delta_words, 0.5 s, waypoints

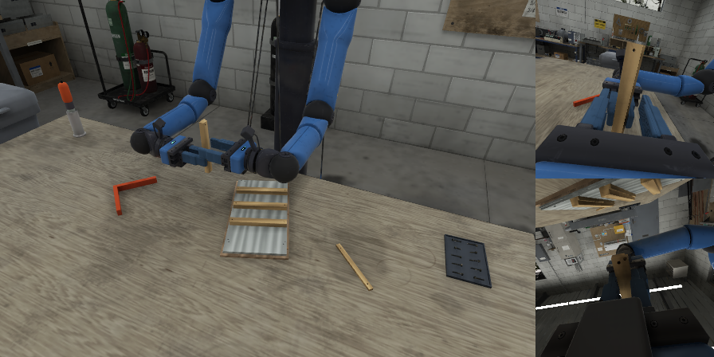R -172 514 822, 91 0 -42, 42 -1 91, 21. L -157 477 816, -90 0 43, 43 -1 90, 48. Base. Camera 665, 0 58 82, 100 -1 0

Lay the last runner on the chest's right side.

R right 0 close 21 L left 4 away 2 tipaway 0 close 40 B500500500
